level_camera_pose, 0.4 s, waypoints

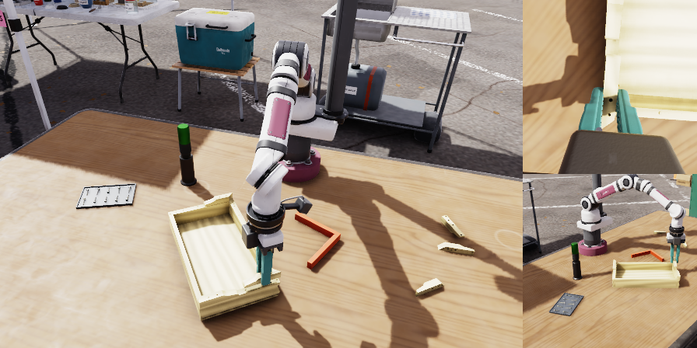R 16 614 544, 0 100 0, -38 0 93, 13. Camera 688, 1 56 83, 100 -2 0
R504653386500600500462500593013

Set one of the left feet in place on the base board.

R504655385499600499462501592000
